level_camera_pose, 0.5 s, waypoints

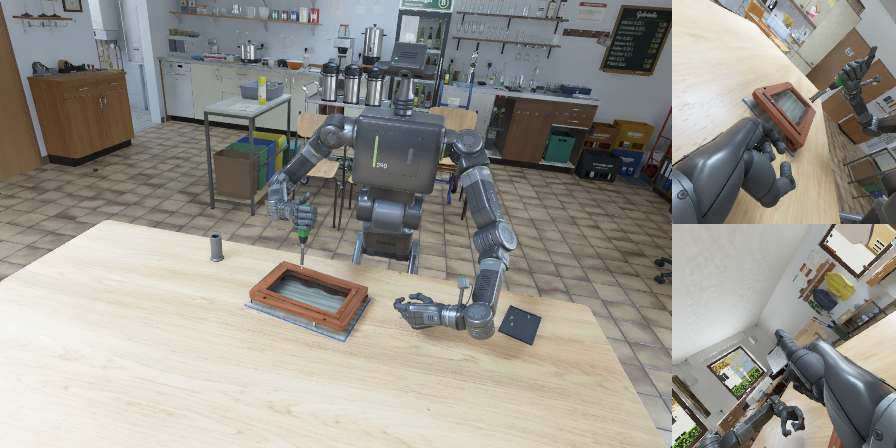R 6 502 1060, 96 -9 -25, -27 -28 -92, 0, tips 65 95 79, 22 43 72, 5 38 68, -11 36 68, -27 37 70. L 250 697 937, -29 25 93, 93 -16 33, 4, tips 18 -33 106, 18 -61 108, 6 -43 74, -10 -40 66, -21 -39 59. Base. Camera 779, 3 45 89, 100 -7 0
R502626515596491475473472408000t500500500i500500500m500500500r500500500l500500500 L562674484471525593593484533004t500500500i500500500m500500500r500500500l500500500 B500500500

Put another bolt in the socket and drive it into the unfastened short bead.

R483631517592494462462482409000t499501500i500501497m499502495r500502495l500501498 Lt500499500i500500499
